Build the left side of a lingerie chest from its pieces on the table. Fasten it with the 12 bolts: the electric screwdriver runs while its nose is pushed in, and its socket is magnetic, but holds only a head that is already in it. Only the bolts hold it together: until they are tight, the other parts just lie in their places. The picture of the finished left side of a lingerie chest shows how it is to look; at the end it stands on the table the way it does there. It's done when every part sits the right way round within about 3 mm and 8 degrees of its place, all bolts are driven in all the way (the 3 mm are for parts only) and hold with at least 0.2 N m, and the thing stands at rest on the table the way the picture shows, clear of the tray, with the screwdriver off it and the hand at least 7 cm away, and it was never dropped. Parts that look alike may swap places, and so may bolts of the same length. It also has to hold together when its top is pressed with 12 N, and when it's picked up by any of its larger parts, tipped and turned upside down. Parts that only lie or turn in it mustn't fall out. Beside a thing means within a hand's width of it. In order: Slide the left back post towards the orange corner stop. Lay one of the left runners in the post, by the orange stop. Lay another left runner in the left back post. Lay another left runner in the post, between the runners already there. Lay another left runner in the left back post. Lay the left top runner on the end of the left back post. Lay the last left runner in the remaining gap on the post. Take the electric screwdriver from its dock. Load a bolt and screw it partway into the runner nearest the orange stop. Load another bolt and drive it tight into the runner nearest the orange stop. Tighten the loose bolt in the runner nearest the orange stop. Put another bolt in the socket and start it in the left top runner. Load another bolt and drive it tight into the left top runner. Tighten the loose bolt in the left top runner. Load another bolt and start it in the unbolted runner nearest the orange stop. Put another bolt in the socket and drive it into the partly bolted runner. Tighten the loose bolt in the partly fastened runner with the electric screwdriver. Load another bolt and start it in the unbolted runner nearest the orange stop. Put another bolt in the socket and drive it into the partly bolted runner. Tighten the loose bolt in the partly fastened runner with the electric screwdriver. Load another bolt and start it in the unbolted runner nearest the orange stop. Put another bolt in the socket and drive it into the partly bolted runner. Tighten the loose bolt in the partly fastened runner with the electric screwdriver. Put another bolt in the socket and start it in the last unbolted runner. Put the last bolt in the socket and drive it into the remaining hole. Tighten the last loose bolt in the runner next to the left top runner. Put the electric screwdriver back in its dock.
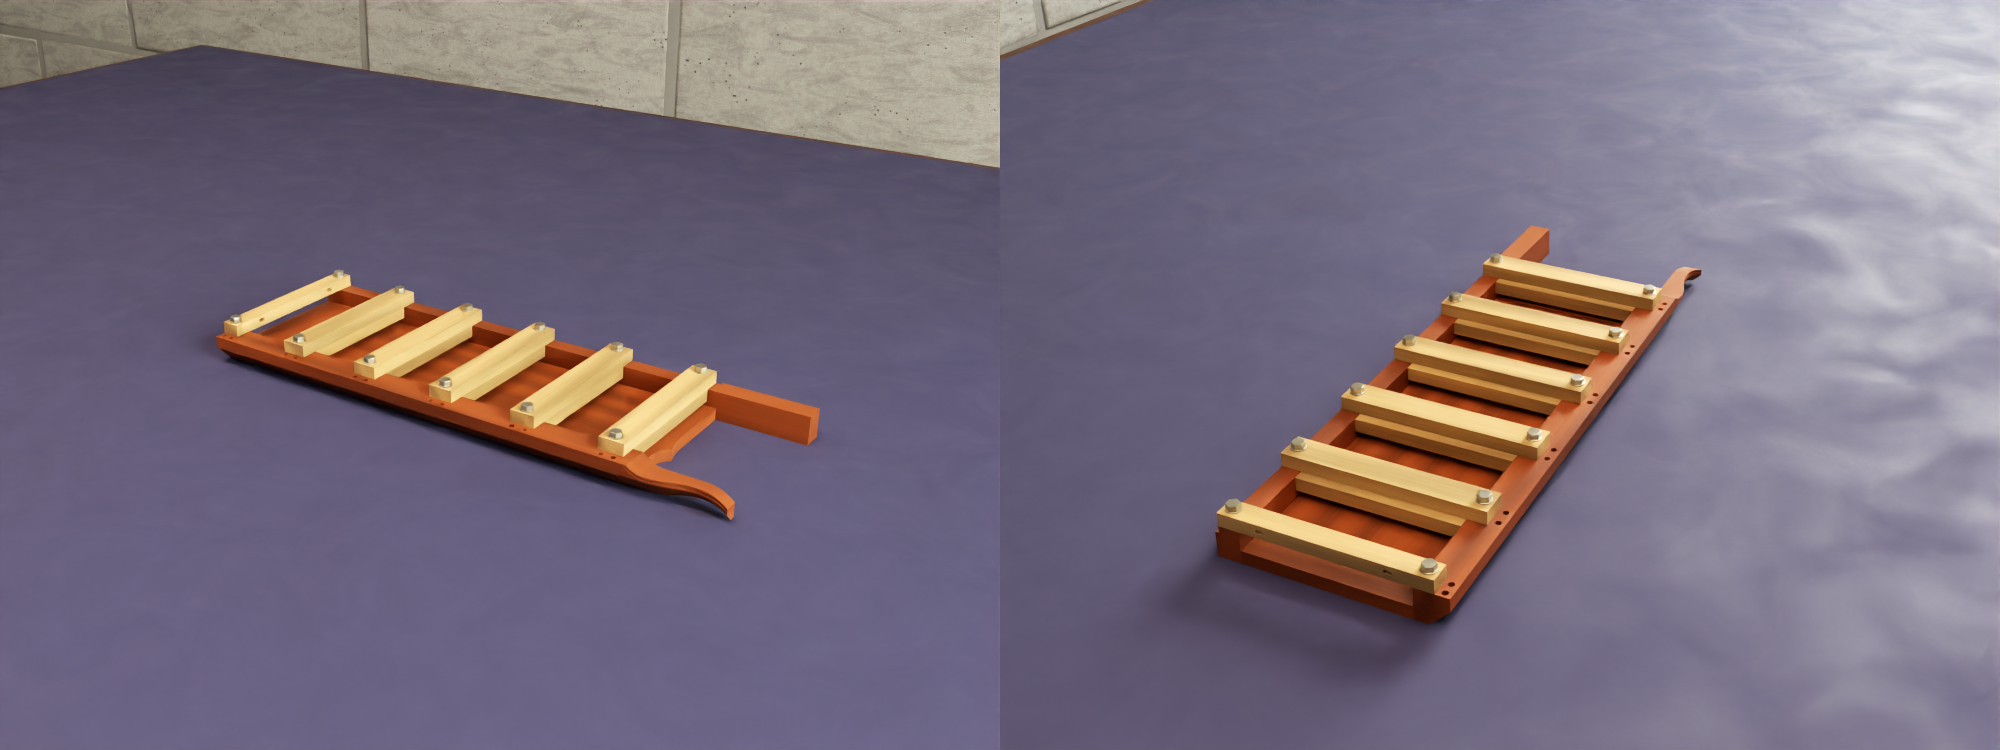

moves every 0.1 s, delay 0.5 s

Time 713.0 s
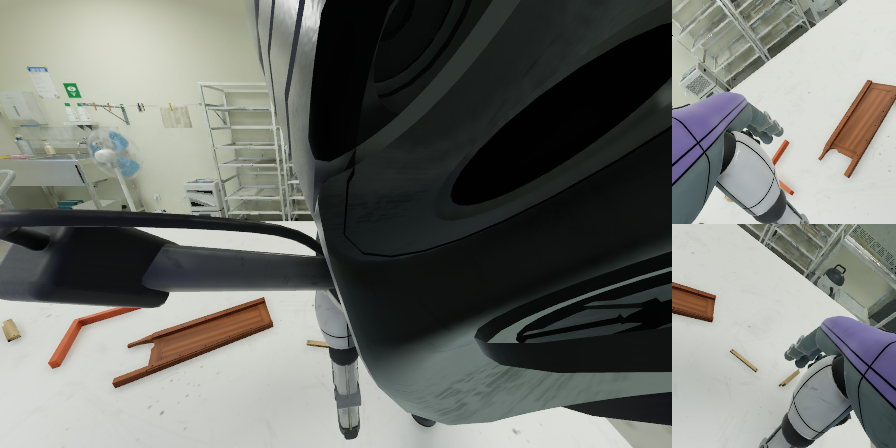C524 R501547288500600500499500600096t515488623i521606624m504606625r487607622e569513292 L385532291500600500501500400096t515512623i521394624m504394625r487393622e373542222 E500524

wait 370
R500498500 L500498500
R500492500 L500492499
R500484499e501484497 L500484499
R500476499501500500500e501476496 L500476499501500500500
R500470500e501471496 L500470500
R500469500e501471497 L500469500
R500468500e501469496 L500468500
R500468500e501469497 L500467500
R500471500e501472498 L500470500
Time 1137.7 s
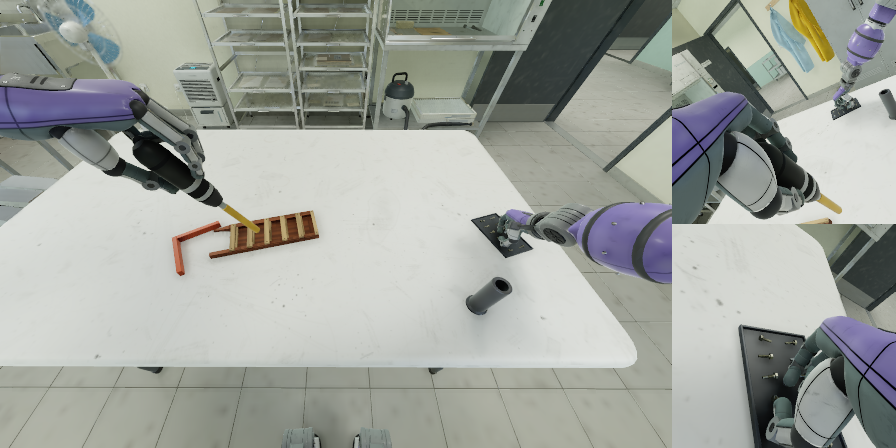C550 R623637352501600503530496595006t518532606i518562608m506543574r490540566e614546266 L452545308532593518419537455022t515475625i524438625m505439626r490457556e374527232 E500550

hold
hold
hold
hold
hold
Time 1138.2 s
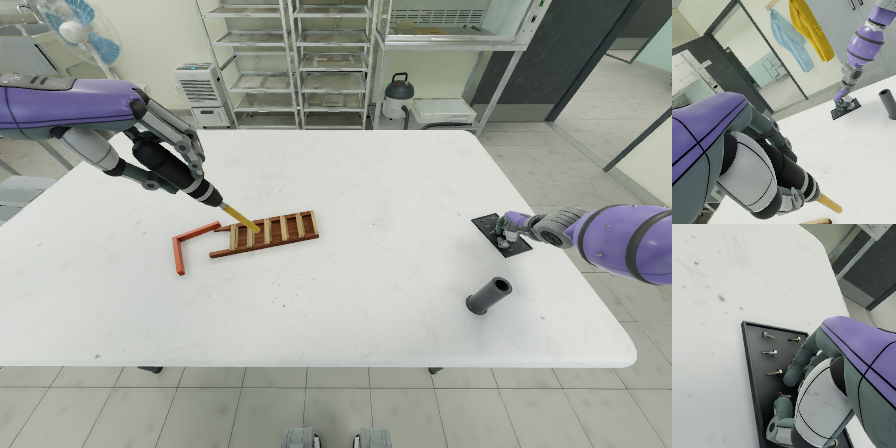C550 R623638352501600504530496595006t517532606i518562608m506543574r490540566e613546267 L452545308532593518419537455022t515475625i523438625m505439626r490457556e374527233 E500550

Rt500499502i500501501
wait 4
R500504500
R500505500 Lm501510496
hold
hold
Rt500498502
Ri499501501
Rt501500502i500499501
R500503500t500504501i500495501
R500501500i501495500
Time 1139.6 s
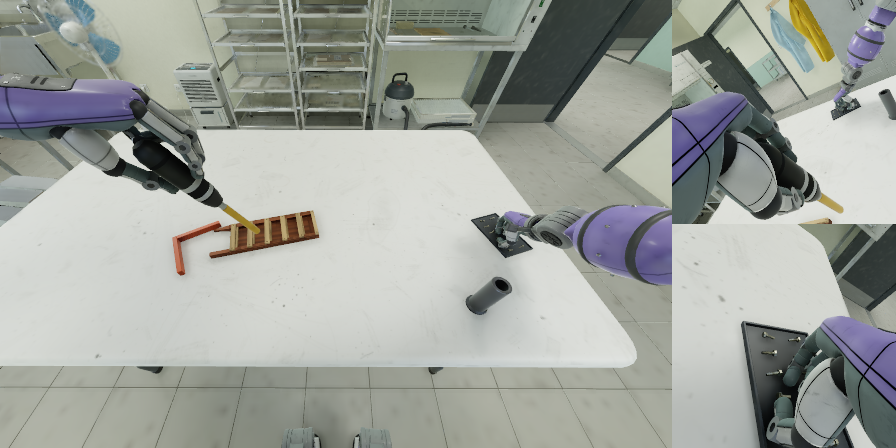C550 R623638352501600504530496595005t517532606i518562608m506543574r490540566e613546267 L452545308532593518419537455022t515475625i524438625m507439626r490457556e374527233 E500550

Rt500504500i500495500
Ri500495500 Lm499511495
R500502500i500495500
R500503500t500501500i500495500
Rt500502500i500496500 Lt503477493
R500504500t500503500i500498500
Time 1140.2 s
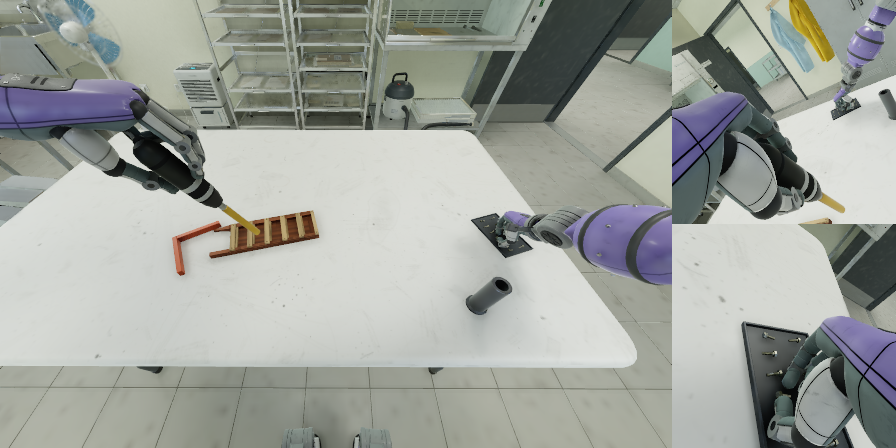C550 R623638352501600504530496595001t517535607i518559608m506543574r490540566e613546267 L452545308532593518419537455022t515475625i524438625m507439626r490457556e374527233 E500550

Rt500504500i500500501
Rt500501499i500499499r500500499
Rt501503498i501496498m500500497r500500497
Rt501504497i501495497
R500502499t501504498i501495498m500500497r500500497
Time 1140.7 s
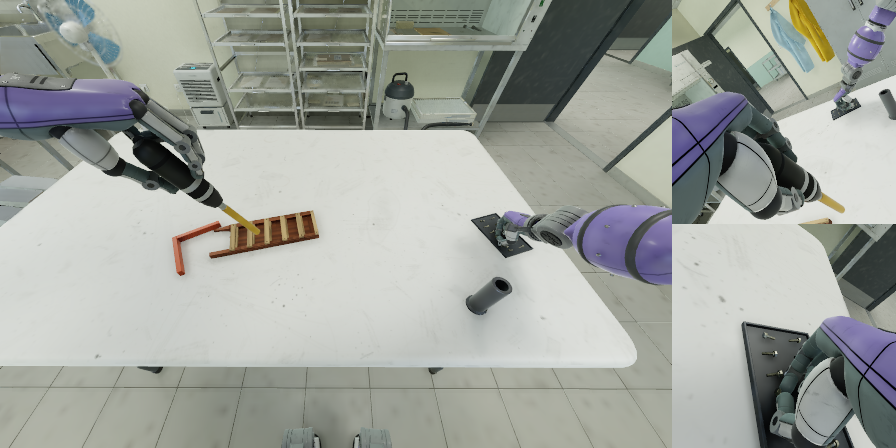C550 R623638352501600504530496595000t517537606i519552607m506543574r490540566e613546267 L452545308532593518419537455022t515475625i524438625m507439626r490457556e374527233 E500550

R500500499m500500497r500500497
R500498499m500500497
R500495499t500502500i500497499m500500497r500500497
R500492500m500500497r500500497 Li498510497
R500490500t500503499i500497498m500500497r500501498
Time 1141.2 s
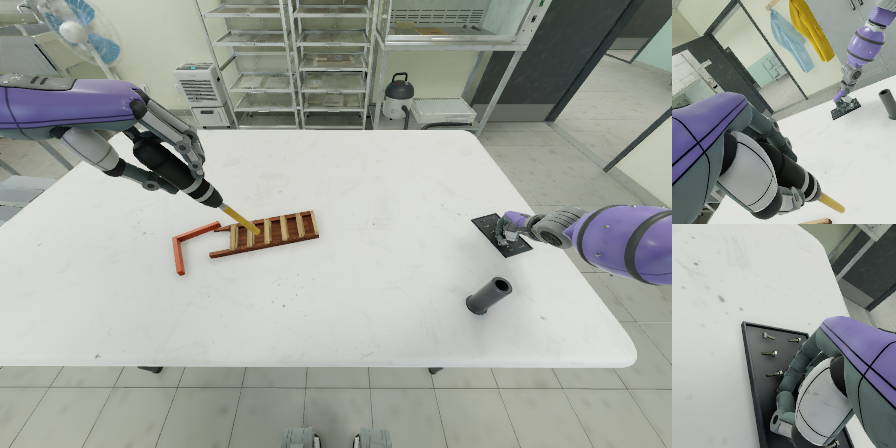C550 R623638352501600504530496595000t518538605i519552607m506543572r490540564e613547267 L452545308532593518419537455022t515475625i524438625m507439626r490457556e374527233 E500550

R500493500t501505498i501495497r500501498
Rm500501498
Rm500501498r500501498
Rm500501498 Lt501478493
Rm500501498
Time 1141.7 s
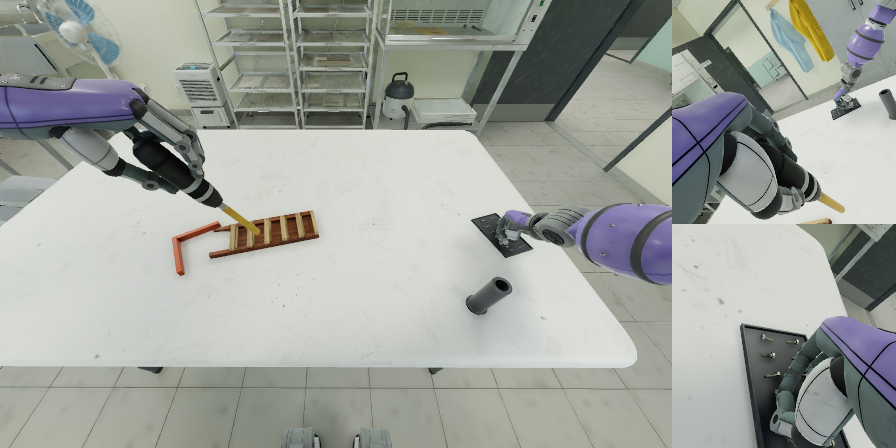C550 R624639350501600504530496595000t517538606i519551608m506543568r490540560e614548264 L452547307532593517419537455022t515475625i524438625m507439626r490457556e374529232 E500550

Rr500501499
Rt500503499i501496498
Rm500500501r500501500
Rt500502499i501497498m500499502r500500502
Rm500499503r500499503
Rm500499503
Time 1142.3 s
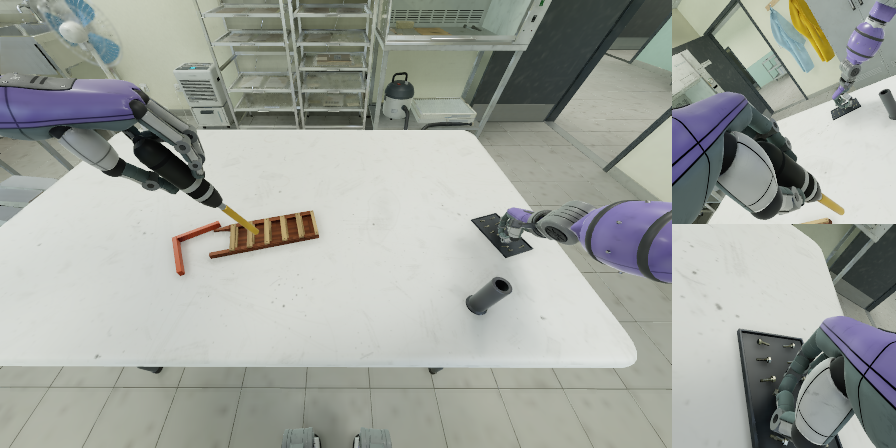C550 R623635352501600503530496595000t518539606i519551608m507545563r490542557e615544265 L452545308532593518419537455022t516475624i523437625m507439626r490457556e374527232 E500550

Rt500501499i500498498m500500503r500499502
Rt500501500r500499502
Rm500500502
Rr500500502
Rm500500502r500500501
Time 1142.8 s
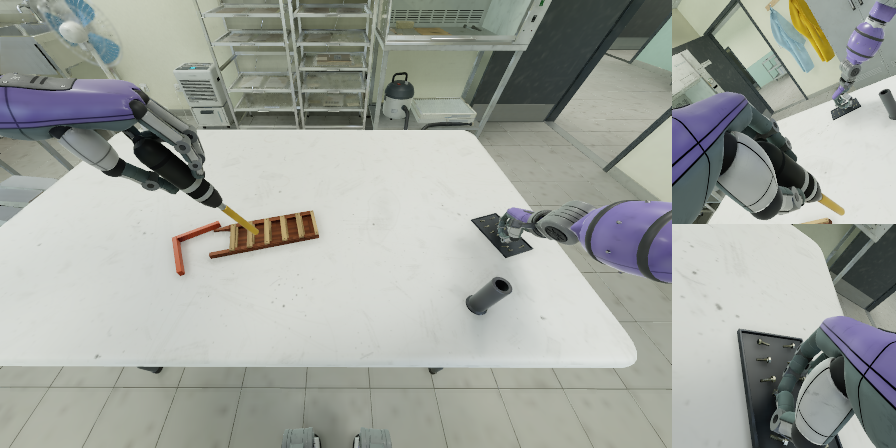C550 R623635352501600504530496595000t517538606i520551608m507544566r490542559e615544265 L452545308532593518419537455022t516475624i523437625m507439626r490457556e374527232 E500550

Rm500500501r500500501
hold
Lt501478494
Rm500500501
hold
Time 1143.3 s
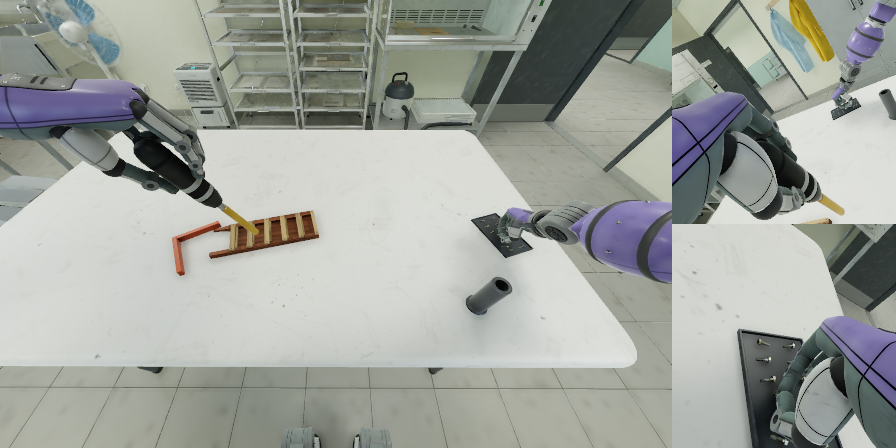C550 R623635352501600503530496595000t517538606i519551608m507544569r490541562e615544265 L452545308532593518419537455022t516475624i523437625m507439626r490457556e374527232 E500550

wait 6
Li499510497
hold
hold
hold
hold
hold
